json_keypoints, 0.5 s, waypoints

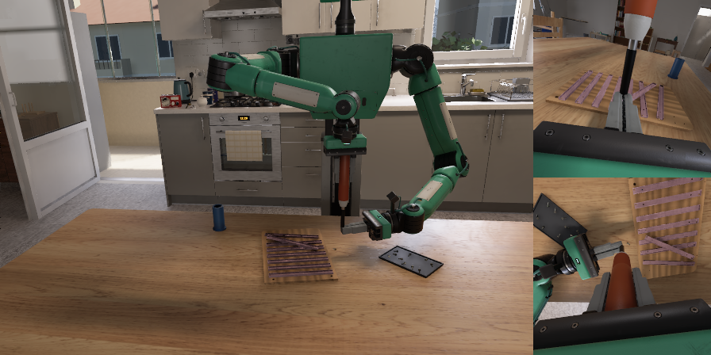R 538 -4 241, -2 0 -100, 21 -98 0, 29. L 535 5 76, 30 -95 -7, -96 -30 0, 2. Base. Camera 1617 -32 606, -93 -17 -32, -17 99 -4
{"right": {"points": [540.1, -3.2, 360.8, 532.5, 20.3, 240.8, 542.6, -27.9, 240.8]}, "left": {"points": [499.7, 119.2, 84.0, 524.7, 1.6, 75.8, 545.5, 8.1, 75.8]}, "base": [0.0, 0.0, 0.000]}

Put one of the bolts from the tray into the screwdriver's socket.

{"right": {"points": [539.5, -3.4, 363.0, 534.8, 6.3, 243.0, 538.9, -13.2, 243.0]}, "left": {"points": [499.7, 118.9, 93.8, 525.6, 2.2, 79.3, 544.7, 8.1, 79.3]}, "base": [-0.1, 0.1, 0.000]}
